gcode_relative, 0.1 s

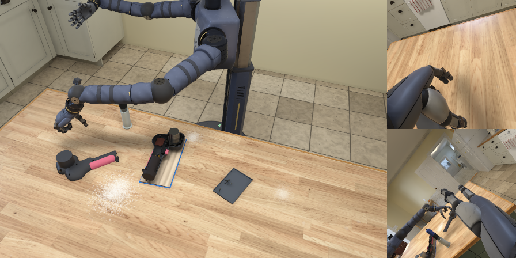R 645 -223 339, -50 86 -6, 86 51 3, 48, tips 69 88 87, 34 146 94, 5 156 99, -23 148 93, -49 124 82. L 693 375 119, -14 -18 -97, -99 -5 15, 85, tips 15 3 124, 24 -97 125, 6 -97 126, -10 -40 66, -21 -39 60. Base. Camera 289 1348 1016, -8 -71 -70, -99 11 0

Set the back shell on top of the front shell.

T2 G91 G1 X6.1 Y20.2 Z-4.1 A2.1 B-1.3 C-1.9 S84.8
